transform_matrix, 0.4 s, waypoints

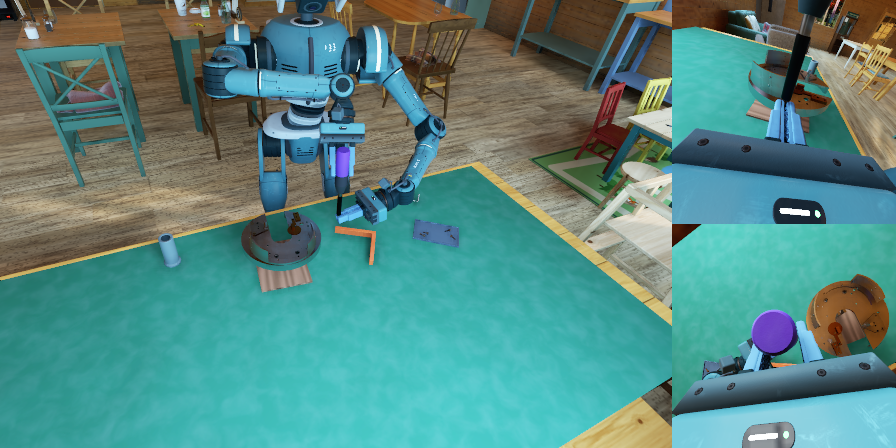R 535 32 303, 57 -5 -82, -9 -100 0, 35. L 529 40 143, 25 -95 -17, -97 -25 0, 3. Base. Camera 1368 -167 876, -73 17 -66, 18 98 6
right matrix: 0.814 -0.090 0.574 0.535 -0.077 -0.996 -0.048 0.032 0.576 -0.005 -0.817 0.303; gripper: 0.035
left matrix: 0.045 -0.967 0.249 0.529 -0.167 -0.253 -0.953 0.040 0.985 0.001 -0.173 0.143; gripper: 0.003
base: 0.000 0.000 0.000

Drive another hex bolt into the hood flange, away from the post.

right matrix: 0.815 -0.091 0.572 0.534 -0.077 -0.996 -0.050 0.030 0.575 -0.004 -0.818 0.303; gripper: 0.001
left matrix: 0.044 -0.967 0.249 0.529 -0.163 -0.253 -0.954 0.040 0.986 0.001 -0.168 0.144; gripper: 0.000
